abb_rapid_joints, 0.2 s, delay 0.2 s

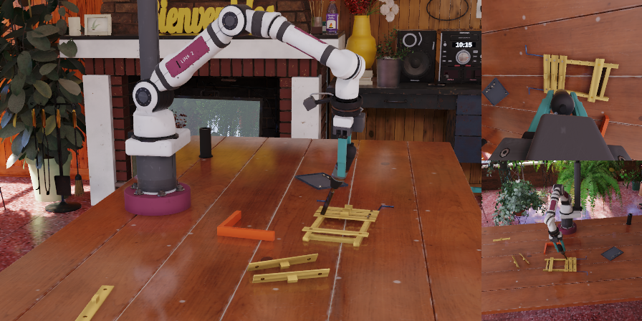R joints 16 47 69 -10 84 -38, 477 -83 141, -3 25 -97, -15 -96 -24, 33. Camera 556 -1611 514, -20 95 -23, 98 20 -1
MoveAbsJ [16.3,47.3,68.6,-10.4,83.8,-37.6], vmax, fine, tool0;
g_MoveTo 32.6;

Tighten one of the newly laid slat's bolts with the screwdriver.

MoveAbsJ [17.0,48.2,65.1,-11.4,87.2,-39.0], vmax, fine, tool0;
g_MoveTo 0.0;
